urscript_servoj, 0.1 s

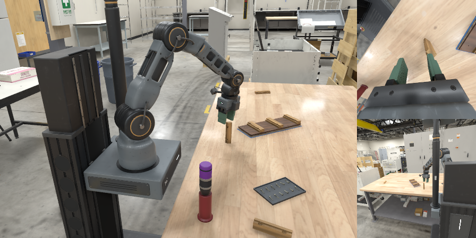R joints -45 24 106 7 53 72, 356 317 135, -10 4 -99, 52 85 -2, 47. Torso joints 432. Base. Camera 433 -851 616, -23 90 -38, 97 23 -3
servoj([-0.7768, 0.4132, 1.8459, 0.1233, 0.9319, 1.2523])
rq_move(127)
set_torso([0.432])
set_base([0.000, 0.000, 0.0000])

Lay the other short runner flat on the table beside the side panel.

servoj([-0.6691, 0.4431, 1.8392, 0.4246, 0.9984, 1.0924])
set_base([0.000, 0.000, -0.0001])
